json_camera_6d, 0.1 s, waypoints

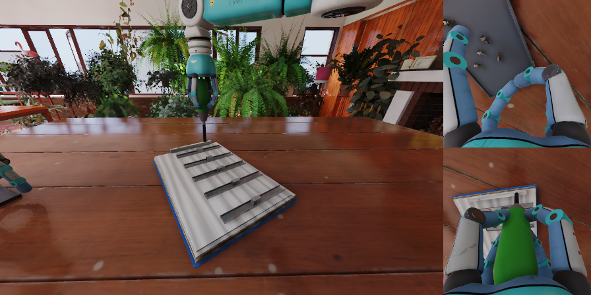R -55 -130 444, 0 90 44, 93 16 -32, 27, tips 0 -21 122, 20 0 122, 0 19 122, -21 0 122. L -454 78 282, 0 91 43, -3 -43 90, 0, tips 0 5 111, 75 0 122, 0 -6 111, -75 0 122. Base. Head -24 25. Camera 221, 0 -91 -42
{"right": {"position": [-0.055, -0.130, 0.444], "rotation": [0.358, -0.409, 0.839, 0.934, 0.157, -0.322], "gripper": 0.027, "thumb": [0.000, -0.021, 0.122], "index": [0.020, 0.000, 0.122], "middle": [0.000, 0.019, 0.122], "ring": [-0.021, 0.000, 0.122]}, "left": {"position": [-0.454, 0.078, 0.282], "rotation": [-1.000, 0.008, -0.026, -0.027, -0.425, 0.905], "gripper": 0.000, "thumb": [0.000, 0.005, 0.111], "index": [0.075, 0.000, 0.122], "middle": [0.000, -0.006, 0.111], "ring": [-0.075, 0.000, 0.122]}, "base": [0.000, 0.000, 0.000], "head": [-0.415, 0.437]}

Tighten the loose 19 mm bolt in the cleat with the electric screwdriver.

{"right": {"position": [-0.055, -0.128, 0.445], "rotation": [0.360, -0.406, 0.840, 0.933, 0.154, -0.325], "gripper": 0.012, "thumb": [0.001, 0.010, 0.101], "index": [-0.020, -0.002, 0.088], "middle": [0.003, -0.021, 0.088], "ring": [0.017, -0.002, 0.092]}, "left": {"position": [-0.454, 0.079, 0.282], "rotation": [-1.000, 0.015, -0.022, -0.027, -0.417, 0.908], "gripper": 0.000, "thumb": [0.000, -0.001, 0.106], "index": [0.076, 0.000, 0.122], "middle": [0.000, 0.004, 0.103], "ring": [-0.075, 0.000, 0.122]}, "base": [0.000, 0.000, 0.000], "head": [-0.432, 0.437]}
